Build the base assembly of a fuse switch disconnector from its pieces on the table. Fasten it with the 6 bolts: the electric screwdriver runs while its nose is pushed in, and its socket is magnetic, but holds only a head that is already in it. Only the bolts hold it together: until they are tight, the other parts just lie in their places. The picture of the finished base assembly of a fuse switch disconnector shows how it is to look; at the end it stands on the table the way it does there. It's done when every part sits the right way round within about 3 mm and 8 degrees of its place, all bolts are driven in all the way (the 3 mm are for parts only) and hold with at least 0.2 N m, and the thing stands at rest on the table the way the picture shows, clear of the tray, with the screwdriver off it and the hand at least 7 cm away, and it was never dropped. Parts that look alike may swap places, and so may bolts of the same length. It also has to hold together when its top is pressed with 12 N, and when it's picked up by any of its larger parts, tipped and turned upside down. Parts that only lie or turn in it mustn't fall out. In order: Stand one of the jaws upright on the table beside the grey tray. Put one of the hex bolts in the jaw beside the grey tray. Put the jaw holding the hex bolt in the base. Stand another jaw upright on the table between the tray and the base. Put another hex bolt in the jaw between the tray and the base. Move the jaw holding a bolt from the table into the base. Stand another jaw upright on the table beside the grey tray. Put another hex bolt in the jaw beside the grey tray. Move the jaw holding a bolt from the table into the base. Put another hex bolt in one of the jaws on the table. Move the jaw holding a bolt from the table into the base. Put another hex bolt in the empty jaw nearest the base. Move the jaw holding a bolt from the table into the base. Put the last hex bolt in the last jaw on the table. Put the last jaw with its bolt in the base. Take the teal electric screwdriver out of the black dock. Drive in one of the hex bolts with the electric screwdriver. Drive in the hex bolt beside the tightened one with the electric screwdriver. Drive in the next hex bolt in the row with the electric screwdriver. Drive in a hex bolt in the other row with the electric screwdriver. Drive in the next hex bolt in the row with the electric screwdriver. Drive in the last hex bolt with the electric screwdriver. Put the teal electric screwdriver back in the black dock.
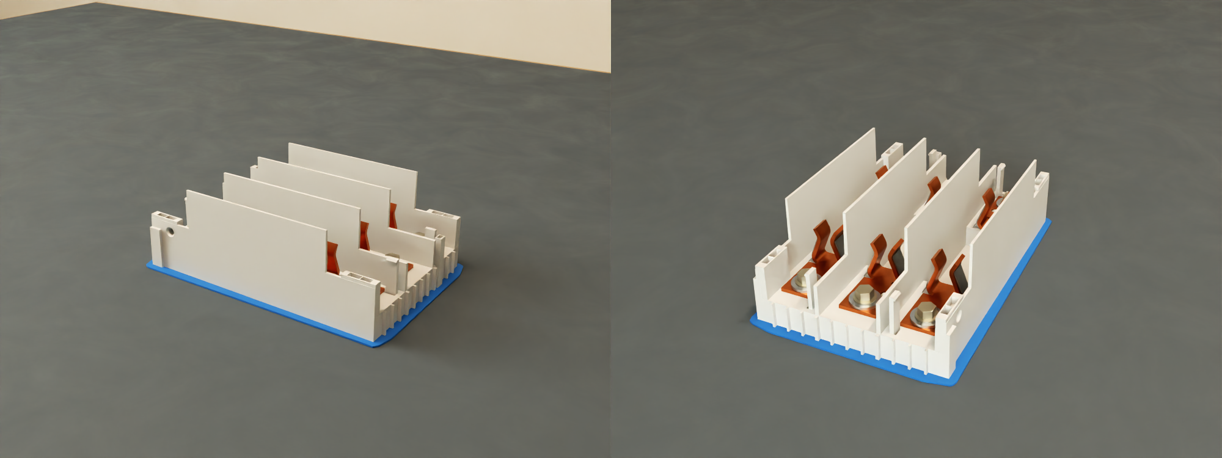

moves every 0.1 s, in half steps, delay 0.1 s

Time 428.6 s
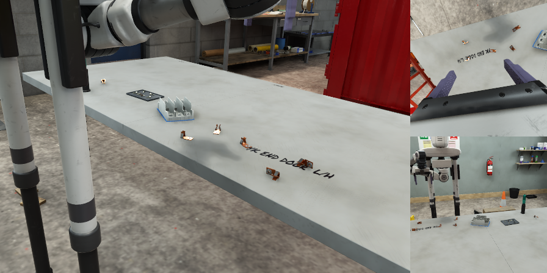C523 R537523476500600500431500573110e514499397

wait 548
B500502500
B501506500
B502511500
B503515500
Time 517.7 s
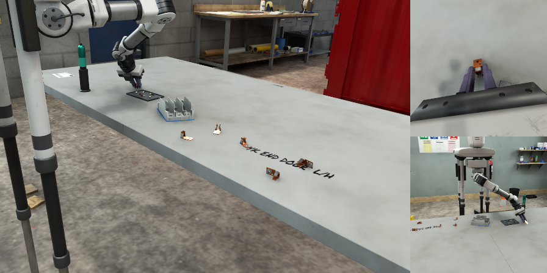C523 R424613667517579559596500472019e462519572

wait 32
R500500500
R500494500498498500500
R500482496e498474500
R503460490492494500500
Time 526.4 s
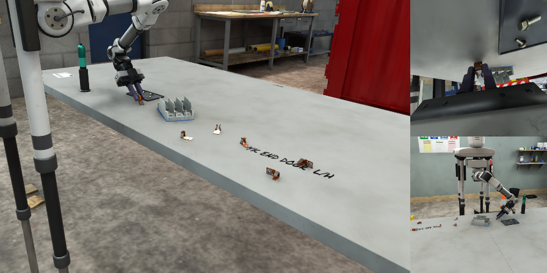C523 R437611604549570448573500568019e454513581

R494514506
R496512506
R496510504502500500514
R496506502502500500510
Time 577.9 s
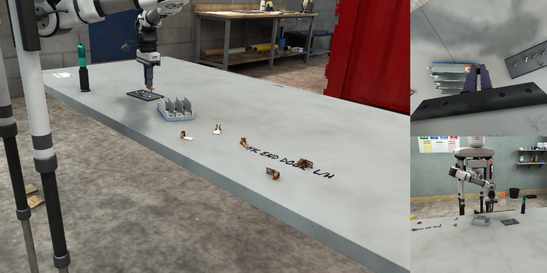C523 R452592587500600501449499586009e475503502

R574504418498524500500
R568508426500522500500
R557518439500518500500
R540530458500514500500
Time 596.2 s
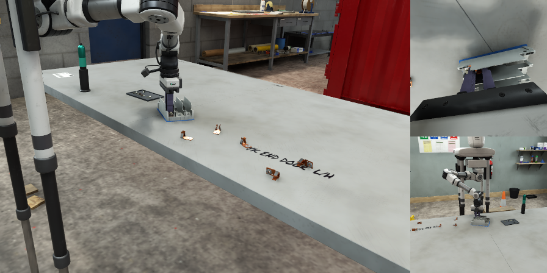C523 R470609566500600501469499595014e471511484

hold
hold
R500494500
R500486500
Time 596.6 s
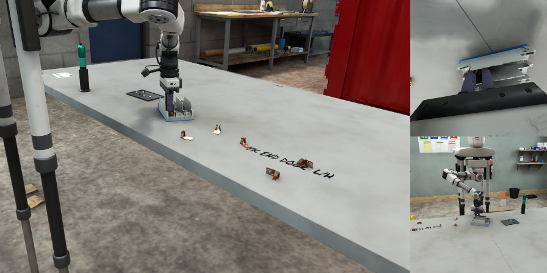C523 R470609566500600501469499595014e471511484

R500470500
R500458498500502500500
R504452492498506502500
R511454481498512504505
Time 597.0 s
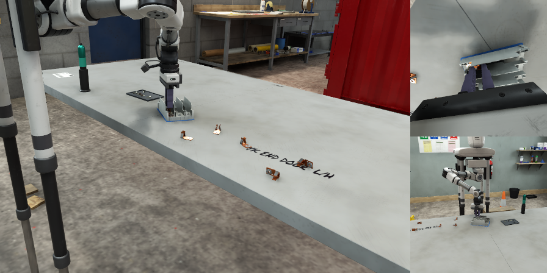C523 R470602566501600501470499595014e469506483

R522468465498520506500
R531484450496528508500
R535494442497534510500
R537500438499538512505
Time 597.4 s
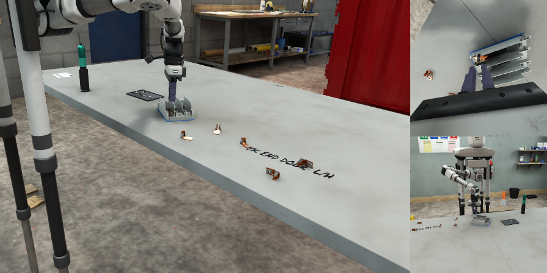C523 R475597558496600499485500599019e464503475

R537504438499538512497
R539504438501538512500
R541504438501538512500
R541504438501538510507
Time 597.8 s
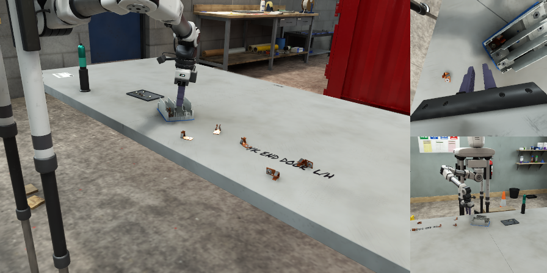C523 R483597545487599502512500599019e459505466

R541504440503538510500
R539504440503538510500
R539502438505538512500
R539502438505538512500
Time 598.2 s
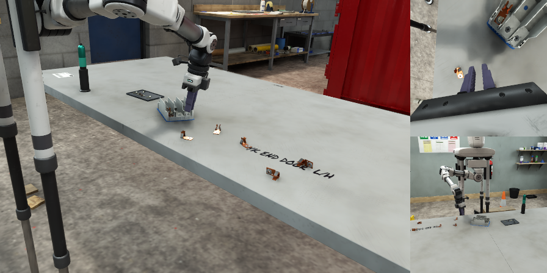C523 R491598533481598508539500592016e453508459

R539502436505538510500
R539504438507538510500
R539504436506538508500
R539504436506538508500
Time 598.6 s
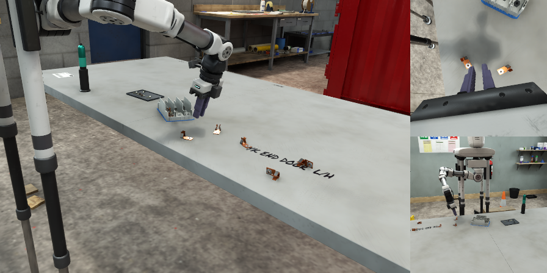C523 R499598520477596518562500578016e448512453

R537504436508538508500
R537504440508538508500
R539506440508538508500
R539508442508538506500
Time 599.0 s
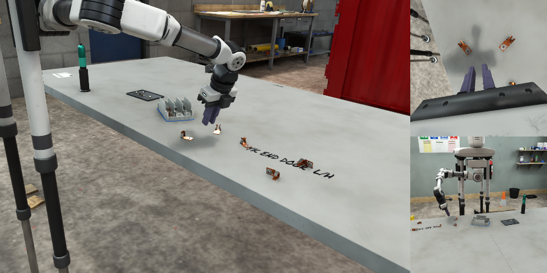C523 R507599507478593529581501559016e444516449

R537508440510538505500
R535506440510538503500
R537506436510538503500
R539506436510538503500
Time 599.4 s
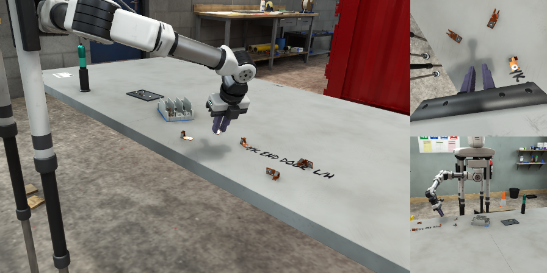C523 R514600495484590541594500535016e441522446

R541506436510538503500
R543506438512538501500
R541504440512538499500
R539504442512538499500
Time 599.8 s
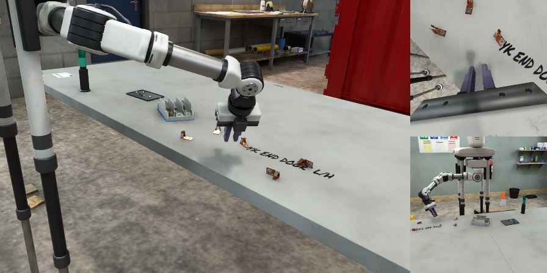C523 R523602482495586552600501508016e439528444

R541504442510538499500
R541506440510538497500e498518500
R541506440510538497500
R539506438512538497500
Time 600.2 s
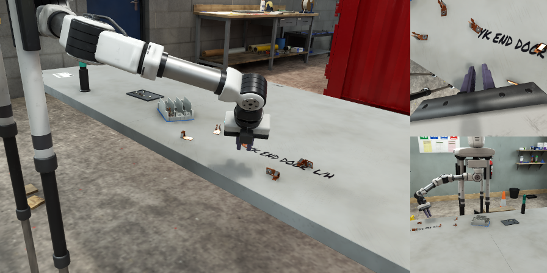C523 R531602470510581557598501482016e439531444

R539506440512538495500
R539502438510538493500
R537504438510538493500
R537506442508536494500
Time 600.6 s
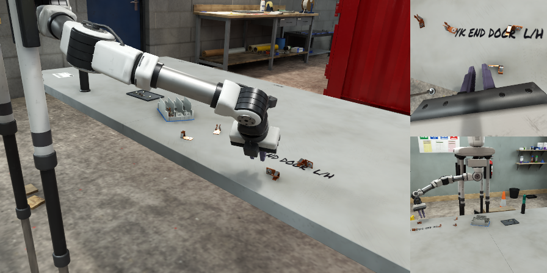C523 R539603457528576558590500456016e438537445

R534514458506530496500
R529522474504520496500
R520524491502512498500
R510520501
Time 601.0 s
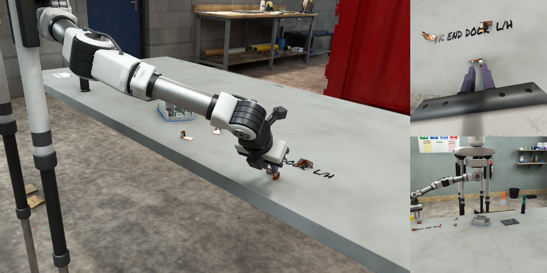C523 R545607449541572555580500440016e440541447

R504510504
hold
hold
hold
hold
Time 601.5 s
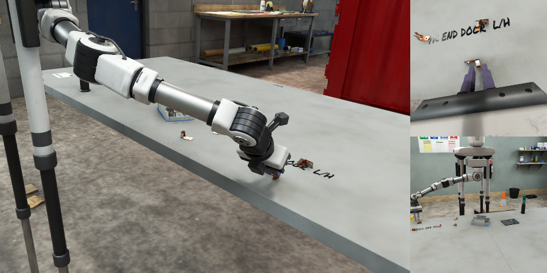C523 R546608450542573555579500439016e440542447

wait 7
R500502502502500498500
hold
R504508506500500498500
R509512510500500498500
